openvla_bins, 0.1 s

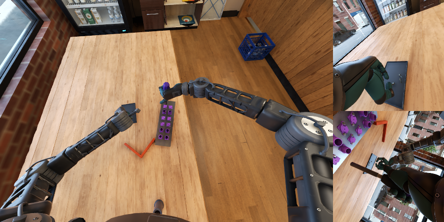R -36 -127 624, -66 -50 55, -70 68 -22, 0, tips 66 95 79, 21 30 72, 5 27 64, -12 29 63. L -242 31 731, 11 31 94, 72 62 -29, 3, tips 18 -34 107, 18 -60 108, 6 -43 74, -10 -40 66. Base. Head 7 66. Camera 710, 0 -41 -91

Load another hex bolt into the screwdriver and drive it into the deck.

128 127 128 128 128 128 0 128 128 128 128 128 128 128 128 128 128 128 128 125 132 129 126 116 117 6 128 128 128 128 128 128 128 128 128 128 128 128 128 128 128 128 128
